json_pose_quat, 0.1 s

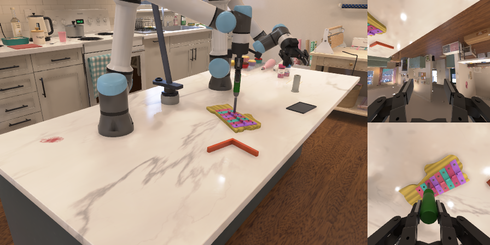R 376 40 199, 0 0 -100, 46 -89 0, 29. L 558 289 250, 64 -64 -42, 71 70 0, 61. Camera 979 -1115 516, -57 72 -39, 78 62 1
{"right": {"position": [0.376, 0.040, 0.199], "rotation": [0.002, 0.971, 0.239, 0.000], "gripper": 0.029}, "left": {"position": [0.558, 0.289, 0.250], "rotation": [0.497, 0.325, 0.778, -0.207], "gripper": 0.061}}

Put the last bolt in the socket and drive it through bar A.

{"right": {"position": [0.375, 0.040, 0.194], "rotation": [0.001, 0.971, 0.239, 0.002], "gripper": 0.000}}
